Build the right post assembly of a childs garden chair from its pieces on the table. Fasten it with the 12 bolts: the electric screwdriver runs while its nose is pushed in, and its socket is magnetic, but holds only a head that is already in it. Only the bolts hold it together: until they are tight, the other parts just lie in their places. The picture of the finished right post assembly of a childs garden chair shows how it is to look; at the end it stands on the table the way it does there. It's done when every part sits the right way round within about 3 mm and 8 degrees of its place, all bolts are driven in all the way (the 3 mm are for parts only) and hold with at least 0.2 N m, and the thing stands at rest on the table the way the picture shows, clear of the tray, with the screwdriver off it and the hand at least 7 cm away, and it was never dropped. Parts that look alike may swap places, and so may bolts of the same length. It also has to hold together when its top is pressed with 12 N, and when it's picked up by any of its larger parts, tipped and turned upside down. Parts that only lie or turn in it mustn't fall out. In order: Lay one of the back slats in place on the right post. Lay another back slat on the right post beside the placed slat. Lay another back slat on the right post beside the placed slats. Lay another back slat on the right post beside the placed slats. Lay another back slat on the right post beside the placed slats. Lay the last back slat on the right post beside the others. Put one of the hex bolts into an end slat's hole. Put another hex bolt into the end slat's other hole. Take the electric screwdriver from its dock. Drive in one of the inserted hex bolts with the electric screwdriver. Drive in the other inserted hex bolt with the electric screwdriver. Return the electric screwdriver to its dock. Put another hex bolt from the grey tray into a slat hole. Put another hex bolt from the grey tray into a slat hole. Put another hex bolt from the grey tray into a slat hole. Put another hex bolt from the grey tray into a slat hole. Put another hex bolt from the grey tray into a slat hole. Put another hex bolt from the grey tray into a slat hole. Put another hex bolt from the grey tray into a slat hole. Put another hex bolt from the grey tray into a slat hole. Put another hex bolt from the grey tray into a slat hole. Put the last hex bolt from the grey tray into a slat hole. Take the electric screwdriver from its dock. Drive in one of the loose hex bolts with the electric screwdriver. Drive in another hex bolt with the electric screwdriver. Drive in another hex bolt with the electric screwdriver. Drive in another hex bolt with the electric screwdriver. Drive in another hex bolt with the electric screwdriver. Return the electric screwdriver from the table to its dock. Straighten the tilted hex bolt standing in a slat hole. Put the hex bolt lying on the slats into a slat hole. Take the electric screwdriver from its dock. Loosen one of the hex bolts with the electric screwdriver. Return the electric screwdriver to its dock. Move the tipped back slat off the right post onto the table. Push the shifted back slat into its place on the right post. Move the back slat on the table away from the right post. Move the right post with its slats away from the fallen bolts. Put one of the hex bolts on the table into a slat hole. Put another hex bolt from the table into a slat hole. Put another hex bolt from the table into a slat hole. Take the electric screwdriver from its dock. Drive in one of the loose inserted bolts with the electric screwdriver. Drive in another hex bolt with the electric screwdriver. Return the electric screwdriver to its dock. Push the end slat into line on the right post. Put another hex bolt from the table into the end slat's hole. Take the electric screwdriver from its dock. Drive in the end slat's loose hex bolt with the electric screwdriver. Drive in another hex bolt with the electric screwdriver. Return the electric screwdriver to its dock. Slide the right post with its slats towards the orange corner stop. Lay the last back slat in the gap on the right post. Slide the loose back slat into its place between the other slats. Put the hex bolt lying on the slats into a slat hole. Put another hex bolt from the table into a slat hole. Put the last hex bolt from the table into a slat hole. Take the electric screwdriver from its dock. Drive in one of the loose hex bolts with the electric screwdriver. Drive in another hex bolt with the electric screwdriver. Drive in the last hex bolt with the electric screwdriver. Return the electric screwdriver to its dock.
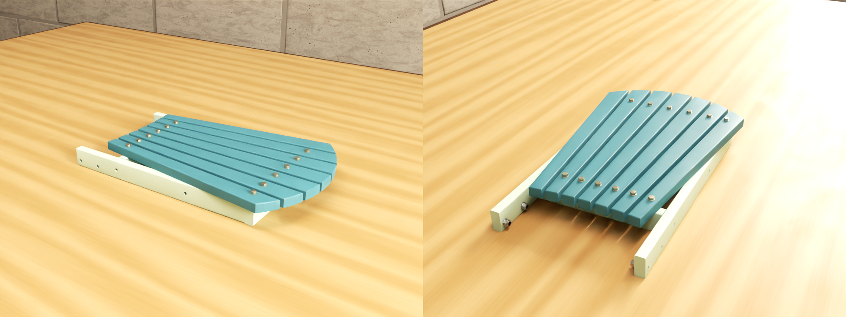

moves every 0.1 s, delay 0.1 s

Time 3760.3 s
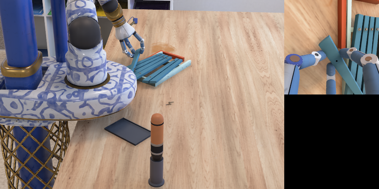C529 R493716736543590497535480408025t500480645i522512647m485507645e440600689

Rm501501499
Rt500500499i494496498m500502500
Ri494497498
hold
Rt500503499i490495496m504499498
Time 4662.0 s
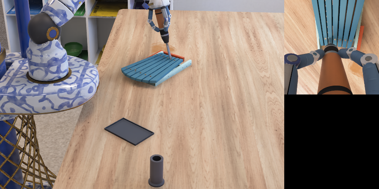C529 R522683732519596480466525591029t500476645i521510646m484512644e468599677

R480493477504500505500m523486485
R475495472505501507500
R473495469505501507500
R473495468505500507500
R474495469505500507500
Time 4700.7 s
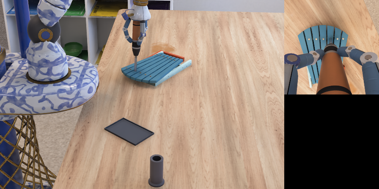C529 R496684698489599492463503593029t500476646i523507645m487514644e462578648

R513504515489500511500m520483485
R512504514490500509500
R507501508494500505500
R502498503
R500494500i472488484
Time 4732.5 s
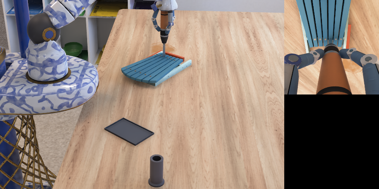C529 R525685732495600498464500593029t500476647i521512646m483510645e479606671

Rt500524488i472483482
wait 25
R499510500
R499505501
R495502505497500497500
R489500510493500493500
R485501514490500490500
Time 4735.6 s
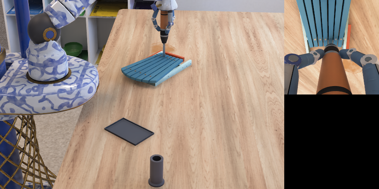C529 R524685733499600495464504593029t500476646i520513646m483510645e476605673

R485503514489500489500
R485503514489500489500
R485504514490500489500
R489503510493500493500
R495500504
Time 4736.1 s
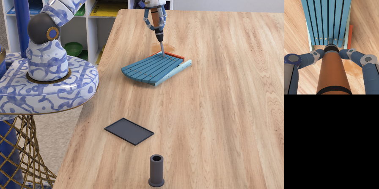C529 R517686739519596478467527590029t500476646i520513646m483509645e466605684

R499496501
R500493500
R503489497504500504500t500523488m524487484
R508487493507500508500
R512489492510500511500i474482482
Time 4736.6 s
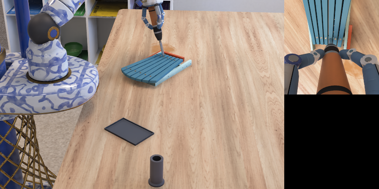C529 R517684740518596478466527590029t500477646i520513646m483510645e467605683

R512494494510500511500
R511498495510500511500
R510500496510500511500
R507500496507500508500
hold
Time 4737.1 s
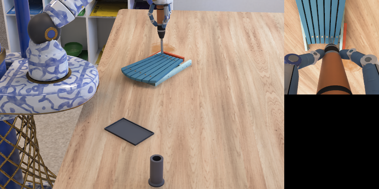C529 R522682737496600496463503593029t500477646i520513646m483510645e477608675

hold
hold
hold
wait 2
Rm525487484
hold
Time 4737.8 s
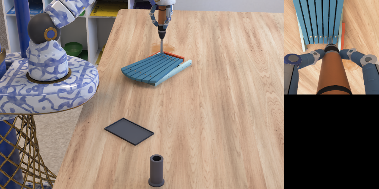C529 R523682737494600497463501593029t500477646i520513646m483510645e477608675

hold
Ri474481483
Rt500523489
hold
Rm524487484
Rt500522489m524488484
Ri474482483
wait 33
Ri474481482
hold
hold
hold
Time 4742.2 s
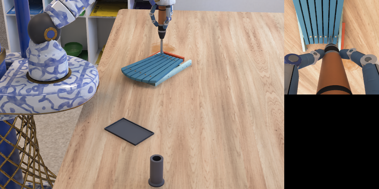C529 R523682737494600497463501593029t500476646i520513646m483510645e477608675

Rm524487484
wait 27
R499499499
R497500497
R495501496
R496501497
R498501498
Rt500522490
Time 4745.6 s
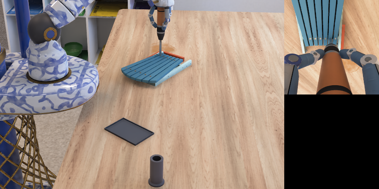C529 R521683736494600497463501593029t500476646i520513646m483510645e477606673

R500500500
R500500500
Ri474482482m523487484
R500499499t500521490i474482483m523487485
hold
Ri475482483
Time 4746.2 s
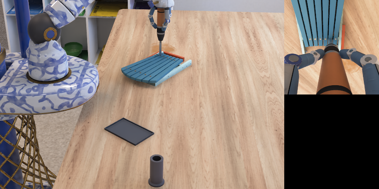C529 R521684736494600497463501593029t500476647i520513646m483510645e477606673

Rm522488485
Rt500520490
hold
hold
Rt500521490m523488485
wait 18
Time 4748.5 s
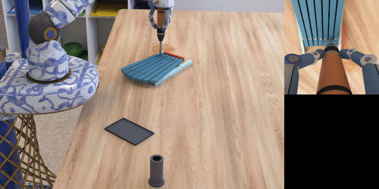C529 R521684736495600497463501593029t500476647i520513646m483510645e477606673

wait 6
Rt500520490
hold
hold
Rt500521490
hold
hold
hold
hold
R500499500
R500502500
R499505500
R499507500
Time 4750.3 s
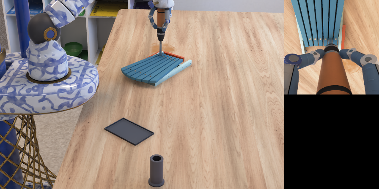C529 R521684736495600497463501593029t500476647i520513646m483510645e477606673

R500507500
R500508500
R498508500i470487483m518484486
R498510500i465492482m514480487
R498511500t500522489i468491483m516482487
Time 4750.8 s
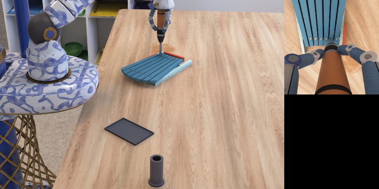C529 R521685736496600497463501593029t500476647i525507646m487514644e477606673

R500512500i469489483
R500512500t500523489i469488483m519483486
Rt500523488i468488482
Rm520483485
R499513500
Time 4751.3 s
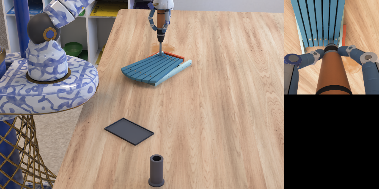C529 R521685735495600497463501593029t500476646i524508646m487514644e477607674

hold
hold
hold
hold
hold
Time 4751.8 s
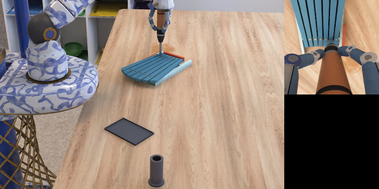C529 R521685735495600497463501593029t500476646i524508646m487514644e477607673

Re499502503
hold
hold
Rt500524488
hold
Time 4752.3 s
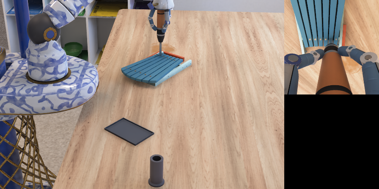C529 R521685735495600497463501593029t500476646i524508646m487514644e476606674

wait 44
R500509500
R500505500
R496501504497500498500
R490499509494500493500m520482485
R486500513491500490500
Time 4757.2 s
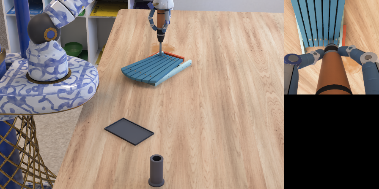C529 R521685736496600495463503593029t500476646i524508646m487514644e475606675

R485502513490500489500
R485504514490500489500
R485505513490500489500
R488504510492500491500
R494501505i469487482m521483484
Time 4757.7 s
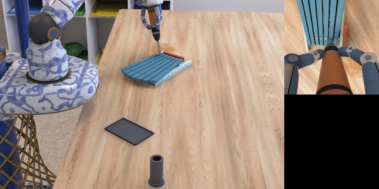C529 R514685741516597479466525591029t500476646i524508646m486513645e465606685

R499498501
R500494500i470486482m522483484
R502489498503500503500
R507486494507500507500
R511488492510500510500
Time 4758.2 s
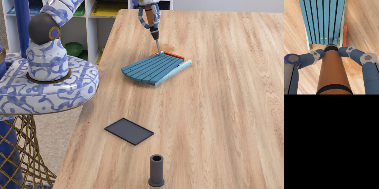C529 R513684743518596477467528590029t500477646i523509646m486514645e463605687

R512493493511500511500i470485482
R510498495511500511500m522483484
R510500496510500512500
R508499497508500509500
R504500498
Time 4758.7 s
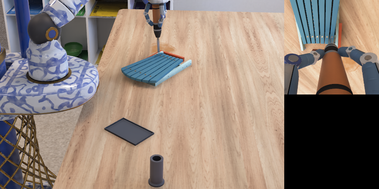C529 R518681740496600495463503593029t500477646i523508646m486514645e474607677

hold
hold
hold
hold
Rm522484484
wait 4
Ri471485482
hold
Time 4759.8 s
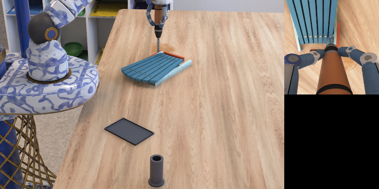C529 R519682740495600497463501593029t500477646i523508646m486514645e474606677

Rm522484484
hold
hold
Ri470485482
Rt499523489
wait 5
Ri471484482
hold
hold
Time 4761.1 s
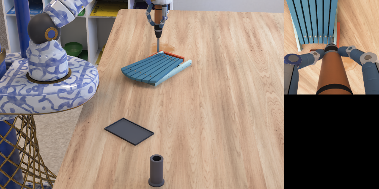C529 R519682740495600497463501593029t500477646i524508646m486514645e474606677

Ri470485482
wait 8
Rt499523488
Rt499523488
Rt499523489
Rt499523489
Rt499523488
Rt499523488m522483483
Rt499523488
Rt499523489
Rt499523489
R499498499t499523489
R497499497t499523489
R496500495t499523489
R496501495t499523489
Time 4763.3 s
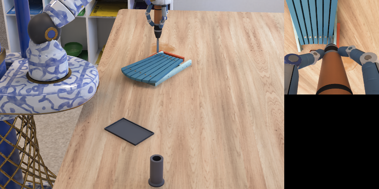C529 R518682739495600497463501593029t500477646i524508646m487514644e474606676

R498501497t499523488
R499500498t499523488
R500500499t499523489
Rt499523489
R500500500t499523488
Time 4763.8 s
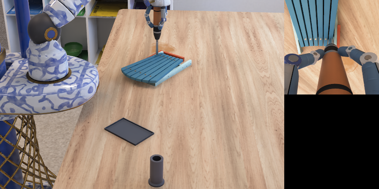C529 R517683738495600497463501593029t500477646i524508646m487514644e474604675

Rt499523488
Rt499523488
Rt499523489
Rt499523489
Rt499523489
Rt499523488
Rt499523488
Rt499523488i471484482
Rt499523489
Rt499523488
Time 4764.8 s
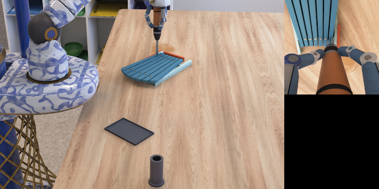C529 R517683738495600497463501593029t500477646i524508646m487514644e474604675

Rt499523488
Rt499523489i470485482
Rt499523489
Rt499523488
Rt499523488
Rt499523488
Rt499523489
Rt499523489
Rt499523488
Rt499523488
Rt499523488
Rt499523488
Rt499523488
Rt499523488
Rt499523488
Rt499523488
Rt499523488
Rt499523488
Rt499523488
Rt499523488
Rt499523488
Rt499523488
Rt499523488
Rt499523488
Rt499523488
Rt499523488
R499501499t499523488
R499503499t499523489
R500506500t499523489
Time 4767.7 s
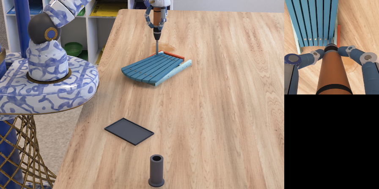C529 R517684738495600497463501593029t500477646i524508646m487514644e474604675

R500508500t499523489
R500508500t499523489
R498508500t499523489i468489482m518481485
R498509500t499523489i466491483
R499510499t499523488i466490482
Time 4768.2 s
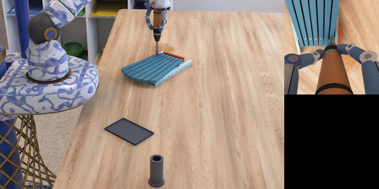C529 R518685738496600497463501593030t500477646i526505646m489515643e474605675

R499511499m517481486
R499512500
hold
R500513500
hold
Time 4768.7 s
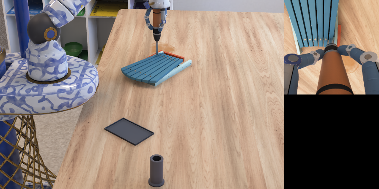C529 R517685738496600497463501593029t500477646i526506646m489515644e474605675

hold
hold
hold
hold
hold
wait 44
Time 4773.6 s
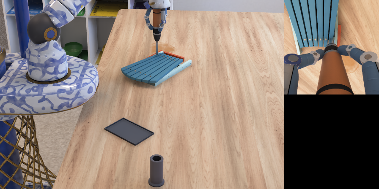C529 R518685738495600497463501593029t500477646i526506646m489515644e474605675

hold
hold
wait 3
R499510500
R499505500
R502502497502500503500
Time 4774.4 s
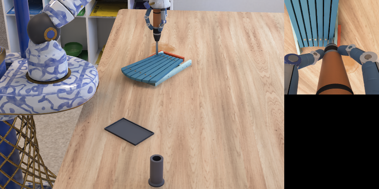C529 R517685738495600497463501593029t500477646i526506646m489515644e474605675

R508500491506500507500
R513500487510500511500m519482485
R515503486511500512500
R514505486511500512500
R514506486511500512500m520482485
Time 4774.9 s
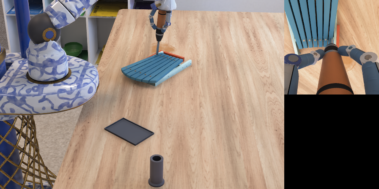C529 R522685734480598509464484592029t500477646i525507647m487515644e483609667

R512505489508500509500
R506503495504500505500
R501499499
R500495500i468487482
R496491498499500499500
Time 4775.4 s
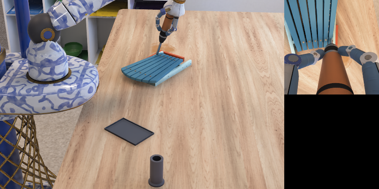C529 R526686731470594517467472590029t500477646i525508647m487514644e487614664

R490487493498500498500m521483485
R481487487497500496500
R473491481495500495500i469486482
R466494475494500494500
R462495473493500494500
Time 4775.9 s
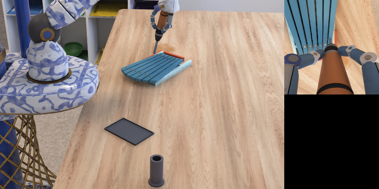C529 R519682726475596514465478591029t500477646i525507647m487514644e482601659

R461495472493500494500
R462496474493500494500
R465497476493500495500
R469498479493500495500
R473498481494500496500
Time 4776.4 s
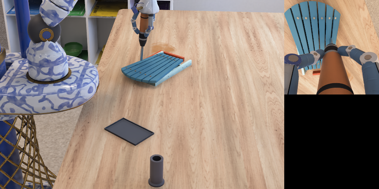C529 R500681710488599502464494593029t500477646i525507647m487514644e463579650

R477498484496500497500
R482499487497500498500m522484484
R487502491497499499500
R492503495
R497501498499500500500
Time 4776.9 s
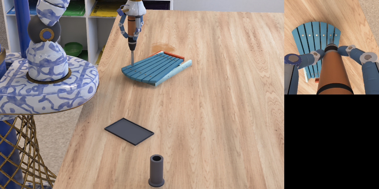C529 R490681702494600496463501593029t500477646i525507647m487515644e455574648

hold
R500499500
hold
Ri469486482
hold
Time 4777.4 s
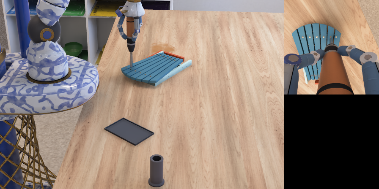C529 R490682702494600496463502593029t500477646i525507646m488515644e455574648

Rt499522489
hold
Rm522484484
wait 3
Rt499522489
Rt499522489
Rt499522489
Rt499522489
Rt499522489
Rt499522489
Rt499522489
Rt499522489
Rt499522489
Rt499522489
Rt499522489
Rt499522489
Rt499522489
Rt499522489
Rt499522489
Rt499522489
Rt499522489
Rt499522489
Rt499522489
Rt499522489
Rt499522489
Rt499522489
Rt499522489
Rt499522489
Rt499522489
Rt499522489
Rt499522490m523485484
Rt499522490
Rt499522489
Rt499522489m522484484
Rt499521489
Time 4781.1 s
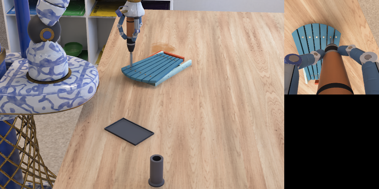C529 R490682702494600496463502593030t500477646i525507647m488516644e455574648

Rt499521489m521484484
Rt499521489
Rt499521489
Rt499521489
Rt499521489
Rt499521489m522484484
Rt499521489
Rt499521489
Rt499521489
Rt499521489
Rt499521489
Rt499521489i468487482
Rt499521489
Rt499521490
Rt499521490
Rt499521489
Rt499521489
Rt499521489i469487482m521484484
Rt499521489
Rt499521490
Rt499521490i468487482m522483484
Rt499521490
Rt499521489
Rt499521489m521484484
Rt499521489i469488482
Rt499521489
Rt499521490
Rt499521490i468487482m522483484
Rt499521490
Rt499521490
Rt499521489i469487482m522484484
Rt499521489
Rt499521490
Rt499521489
Rt499521489
Rt499521489
Rt499521490
Rt499521490
Rt499521490
Rt499521490
Rt499521490
Rt499521490
Rt499521490i469488483m521484484
Rt499521490
Rt499521490
Rt499521490
Rt499521490
Rt499521490
Rt499521490
Rt499521490
R500498499t499521490
R498499496t499521490
R497499495t499521490
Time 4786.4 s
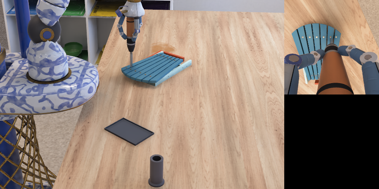C529 R490682702494600496463502593030t500477646i525507647m488515644e455574648

R497500496t499521490
R499501497t499521490
R500501499t499521490
R500501500t499521490
Rt498521490
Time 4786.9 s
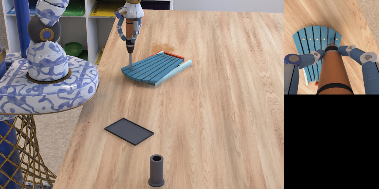C529 R489683700494600496463502593030t500477646i525507647m488515644e455574648

R500500500t498520490
Rt498520490
Rt498521490
Rt498521490m522484484
Rt498521490
Rt498521490
Rt498521490
Rt498521490
Rt498520490
Rt498520490
Rt498521490
Rt498521490
Rt498521490
Rt498521490
Rt498521490
Rt498520490
Rt498520490i470488483
Rt498520490
Rt498521490
Rt498521490
Rt498521490i469487483
Rt498521490
Rt498521490
Rt498520490i470488483
